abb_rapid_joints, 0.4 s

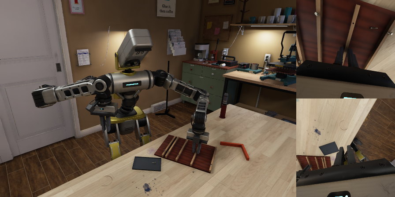R joints 97 55 -77 114 -79 105 96, 386 -223 256, 0 0 -100, -57 -82 0, 11. L joints 56 51 -67 98 -111 88 -7, 446 254 31, 1 0 -100, 78 63 1, 15. Torso joints 368. Base. Camera 1121 -346 679, -85 38 -36, 41 91 0
T_ROB_R: MoveAbsJ [96.7,55.4,-77.4,114.4,-79.0,104.8,96.0], vmax, fine, tool0;
T_ROB_R: g_MoveTo 11.1;
T_ROB_L: MoveAbsJ [56.2,50.6,-67.5,98.2,-111.4,88.1,-7.3], vmax, fine, tool0;
T_ROB_L: g_MoveTo 14.8;
Set_torso [367.6];
Set_base [0.0,0.0,0.0];

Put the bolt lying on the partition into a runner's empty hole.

T_ROB_L: MoveAbsJ [57.5,53.1,-65.7,104.4,-113.7,91.8,8.3], vmax, fine, tool0;
Set_base [0.1,0.0,0.0];
